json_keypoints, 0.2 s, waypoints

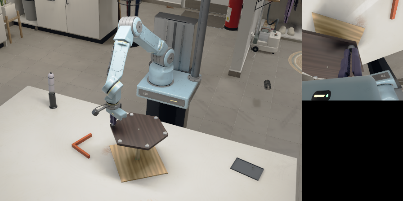R 621 -48 221, 0 0 -100, -39 -92 0, 6. Base. Camera 1850 564 1266, -79 -27 -56, -36 93 6
{"arm": {"points": [621.2, -48.1, 340.8, 626.0, -36.0, 220.9, 616.0, -59.8, 220.8]}, "base": [0.0, 0.0, 0.000]}

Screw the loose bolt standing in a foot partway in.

{"arm": {"points": [621.5, -48.2, 339.4, 625.2, -38.8, 219.4, 617.4, -57.4, 219.4]}}
